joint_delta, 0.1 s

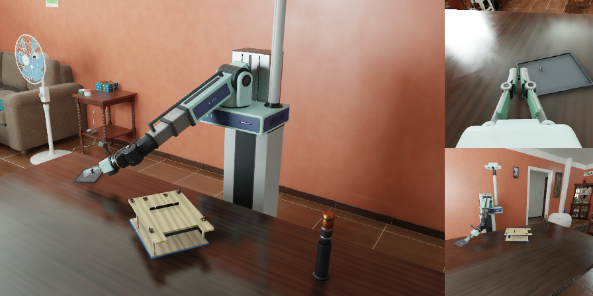R joints 17 63 73 73 -81 -41 -71, 658 -345 50, 40 -81 -43, -91 -40 -9, 6. Torso joints 690. Base. Camera 1731 1055 792, -78 -52 -35, -56 83 3

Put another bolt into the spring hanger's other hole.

R452543493493666460437494 B500500500
